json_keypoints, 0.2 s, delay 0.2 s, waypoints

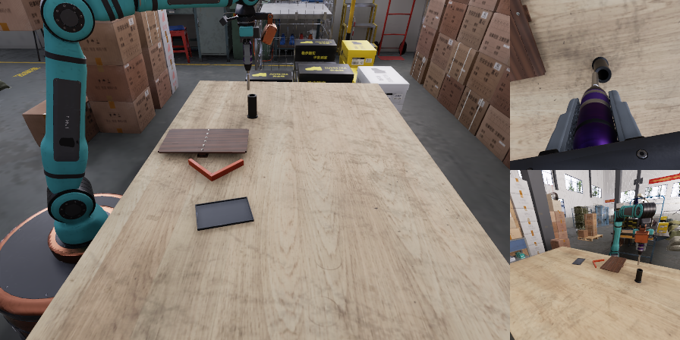R 731 286 248, 1 2 -100, 13 99 2, 33. Base. Camera 601 -898 572, 10 81 -58, 99 -14 -1
{"arm": {"points": [730.5, 283.5, 368.1, 727.9, 259.5, 247.6, 734.8, 312.4, 248.7]}, "base": [0.0, 0.0, 0.000]}

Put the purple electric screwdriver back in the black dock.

{"arm": {"points": [747.4, 298.9, 294.3, 747.1, 290.7, 174.2, 749.7, 310.7, 174.5]}, "base": [0.7, -0.7, 0.000]}
